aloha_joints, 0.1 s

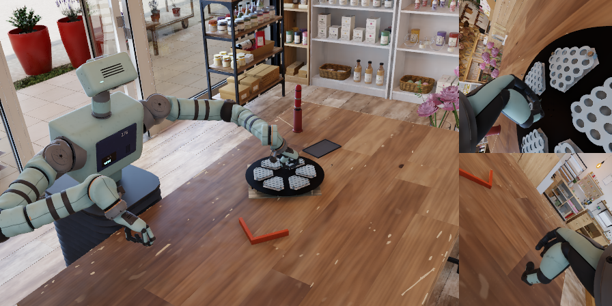R joints 52 81 -26 128 90 -89 75, 504 -259 148, 0 0 -100, 98 18 0, 18, tips 14 18 91, 14 60 92, 5 36 62. L joints 57 69 -39 88 81 -118 107, 570 459 50, -26 14 -95, -67 -74 7, 0, tips 15 -34 90, 16 -45 91, 5 -37 57. Torso joints 150. Base. Camera 1382 -921 1007, -55 69 -48, 80 59 -7
[0.994, 1.199, -0.684, 1.543, 1.417, -2.066, 1.871, 0.00, 0.015, -0.034, 0.090, 0.016, -0.045, 0.091, 0.005, -0.037, 0.057, 0.909, 1.410, -0.457, 2.230, 1.579, -1.558, 1.309, 0.22, 0.014, 0.018, 0.091, 0.014, 0.060, 0.092, 0.005, 0.036, 0.062, 0.150, 0.000, 0.000, 0.000]

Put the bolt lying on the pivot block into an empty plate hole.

[1.019, 1.183, -0.706, 1.525, 1.411, -2.096, 1.813, 0.00, 0.015, -0.034, 0.089, 0.016, -0.045, 0.090, 0.005, -0.037, 0.057, 0.909, 1.410, -0.456, 2.230, 1.579, -1.557, 1.309, 0.23, 0.013, 0.018, 0.091, 0.014, 0.060, 0.092, 0.005, 0.036, 0.063, 0.150, 0.000, 0.000, 0.000]
